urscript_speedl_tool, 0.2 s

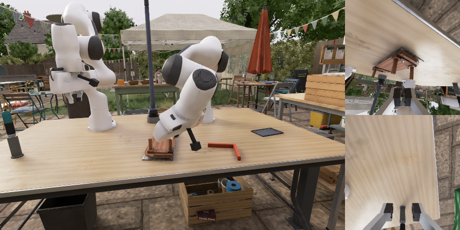R -401 110 731, 0 100 0, -14 0 -99, 30. L 3 245 645, -29 77 56, -80 12 -58, 6. Camera 380, -1 25 97, 100 3 0

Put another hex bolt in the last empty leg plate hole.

speedl(in_tool([0.000, 0.000, 0.000, 0.00, 0.00, 0.00]), a=5) # right
rq_move(158) # right
speedl(in_tool([-0.110, 0.092, 0.075, 0.72, 0.25, 1.00]), a=5) # left
rq_move(255) # left
